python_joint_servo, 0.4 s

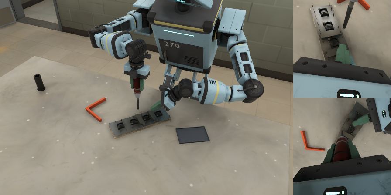R joints 116 23 -78 95 -91 101 -109, 509 -81 201, 0 0 -100, -1 100 0, 36. L joints 81 35 -73 112 -121 48 2, 479 -9 65, 25 -69 -68, -94 -34 0, 0. Torso joints 387. Base. Camera 1352 357 921, -70 -32 -64, -42 91 0
right.servo_j([2.030, 0.410, -1.365, 1.663, -1.584, 1.763, -1.906])
right.gripper.move(0.036)
left.servo_j([1.419, 0.605, -1.271, 1.957, -2.112, 0.839, 0.027])
left.gripper.move(0.000)
torso.move(0.387)
base.move(0.000, 0.000, 0.000)

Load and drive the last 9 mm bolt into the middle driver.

right.servo_j([2.024, 0.406, -1.374, 1.660, -1.596, 1.759, -1.906])
right.gripper.move(0.027)
left.servo_j([1.412, 0.588, -1.269, 1.946, -2.140, 0.843, 0.053])
